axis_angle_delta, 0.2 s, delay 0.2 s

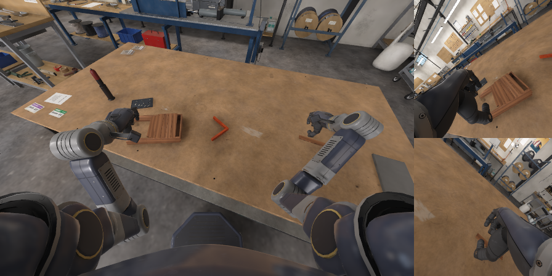R 510 -471 166, 14 -1 -99, 96 -25 14, 21, tips 17 22 106, 17 72 107, 6 44 74, -10 40 66, -21 39 60. L 449 269 255, 35 0 -94, -94 0 -35, 27, tips 16 -18 106, 16 -76 107, 6 -44 74, -10 -40 66, -21 -39 60. Base. Head 0 55. Camera 105 -1 669, 57 0 -82, 0 -100 0

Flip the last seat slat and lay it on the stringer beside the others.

right position: 2.5 -8.5 -3.7; rotation: 0.06 0.58 -0.81 7.6; gripper: 2.1; thumb: 0.0 0.0 0.0; index: 0.0 0.0 0.0; middle: 0.0 0.0 -0.1; ring: 0.0 0.0 0.0; little: 0.0 0.0 0.0
left position: 0.0 0.0 0.0; gripper: 2.7; thumb: 0.0 0.0 0.1; index: -0.1 0.0 0.0; middle: 0.0 0.0 0.0; ring: 0.0 0.0 0.0; little: 0.0 0.0 0.0
base: 0.0 0.0 0.0
